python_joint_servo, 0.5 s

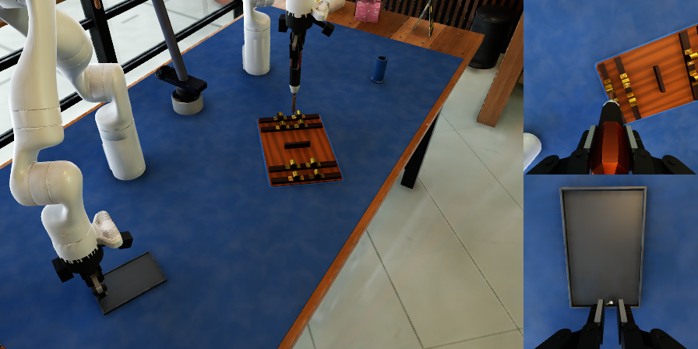R joints -53 36 -1 112 1 32 120, 314 -654 809, 0 0 -100, 93 -37 0, 14. L joints 44 11 10 112 -2 59 126, 333 128 984, -1 1 -100, 34 -94 -1, 30. Camera 875 -877 1617, -40 60 -70, 83 55 0
right.servo_j([-0.919, 0.631, -0.014, 1.961, 0.013, 0.550, 2.087])
right.gripper.move(0.014)
left.servo_j([0.774, 0.185, 0.166, 1.948, -0.036, 1.028, 2.202])
left.gripper.move(0.030)

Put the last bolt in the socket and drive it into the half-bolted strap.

right.servo_j([-0.915, 0.635, -0.011, 1.963, 0.014, 0.541, 2.084])
left.servo_j([0.775, 0.184, 0.167, 1.945, -0.036, 1.031, 2.201])
left.gripper.move(0.000)
